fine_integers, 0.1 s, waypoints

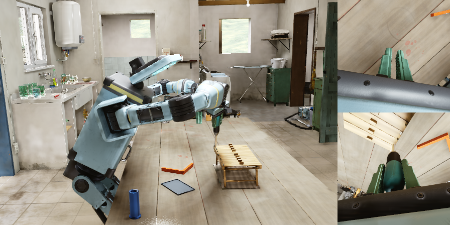R 533 -85 1025, 0 43 -90, -76 -59 -29, 31. L 469 253 956, 0 -34 -94, -77 -60 22, 10. Base. Camera 319 -1681 1416, -2 98 -20, 100 1 -3
53328,-8496,102538,-24764,11308,2528,3113,46918,25339,95638,25552,-11904,2042,1016,0,0,0

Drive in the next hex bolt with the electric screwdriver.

53328,-8496,102938,-24830,11315,2519,0,46964,25338,95916,25563,-11889,2093,1016,35,4,-1
